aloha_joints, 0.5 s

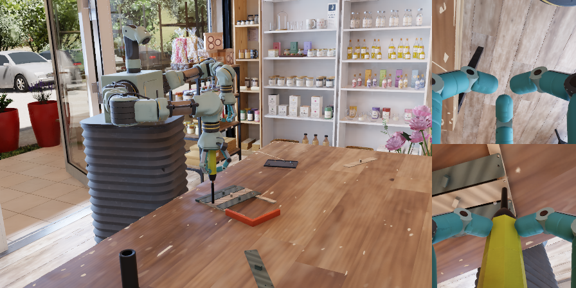R joints 91 61 -92 99 -123 108 -12, 478 -370 131, -2 1 -100, -97 -25 1, 25, tips 0 -21 131, 18 10 131, -18 12 131. L joints 111 64 -107 129 -114 103 -121, 368 296 173, 1 -1 -100, -88 -47 0, 15, tips 0 15 132, 13 -8 133, -14 -8 133. Torso joints 303. Base. Camera 879 -1699 592, -27 93 -25, 96 27 -3
[1.931, 1.116, -1.860, 2.259, -1.992, 1.805, -2.103, 0.10, 0.000, 0.015, 0.132, 0.013, -0.008, 0.133, -0.014, -0.008, 0.133, 1.592, 1.065, -1.603, 1.723, -2.147, 1.892, -0.206, 0.18, 0.000, -0.021, 0.131, 0.018, 0.010, 0.131, -0.018, 0.012, 0.131, 0.303, 0.000, 0.000, 0.000]

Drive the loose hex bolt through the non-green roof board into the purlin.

[1.931, 1.110, -1.859, 2.255, -1.990, 1.806, -2.104, 0.10, 0.000, 0.015, 0.132, 0.013, -0.008, 0.133, -0.014, -0.008, 0.133, 1.553, 1.066, -1.604, 1.715, -2.143, 1.853, -0.196, 0.07, 0.000, -0.007, 0.124, -0.001, -0.001, 0.118, 0.001, -0.001, 0.118, 0.303, 0.000, 0.000, 0.000]
